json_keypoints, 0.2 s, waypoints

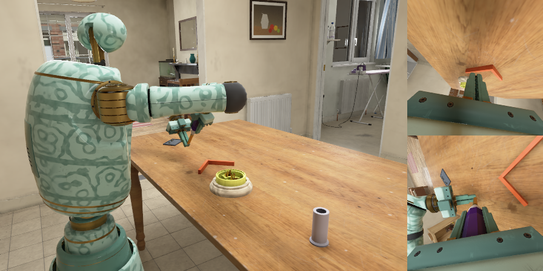R 484 56 185, -1 64 -77, 13 -76 -63, 32. L 481 146 91, 0 -68 -73, 100 1 0, 4. Base. Camera -106 -1048 486, 48 84 -26, 86 -50 -4
{"right": {"points": [484.6, -20.1, 277.9, 480.4, 76.3, 201.9, 487.2, 36.4, 168.9]}, "left": {"points": [481.1, 228.0, 178.6, 493.0, 146.1, 90.8, 469.4, 146.0, 90.9]}, "base": [0.0, 0.0, 0.000]}

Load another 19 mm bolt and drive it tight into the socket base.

{"right": {"points": [483.5, -19.7, 277.1, 479.6, 73.1, 198.2, 485.1, 40.8, 171.4]}, "left": {"points": [481.2, 227.2, 179.8, 491.4, 144.7, 92.7, 471.4, 144.5, 92.7]}}
